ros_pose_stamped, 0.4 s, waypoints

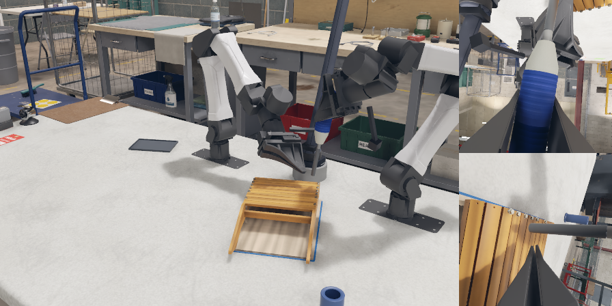R 175 78 108, 53 68 -50, 17 50 85, 3. L 149 116 244, -12 -90 -42, 98 -18 12, 37. Camera 1151 657 618, -71 -59 -38, -64 77 -2
right_pose: {position: {x: 0.1750, y: 0.0784, z: 0.1079}, orientation: {x: 0.210, y: 0.841, z: 0.456, w: 0.199}}
right_gripper: {position: 0.0025}
left_pose: {position: {x: 0.1491, y: 0.1164, z: 0.2444}, orientation: {x: 0.668, y: 0.512, z: -0.381, w: 0.383}}
left_gripper: {position: 0.0371}

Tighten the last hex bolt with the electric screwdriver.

right_pose: {position: {x: 0.1750, y: 0.0786, z: 0.1080}, orientation: {x: 0.211, y: 0.841, z: 0.454, w: 0.206}}
left_pose: {position: {x: 0.1502, y: 0.1172, z: 0.2339}, orientation: {x: 0.661, y: 0.534, z: -0.390, w: 0.355}}
left_gripper: {position: 0.0272}
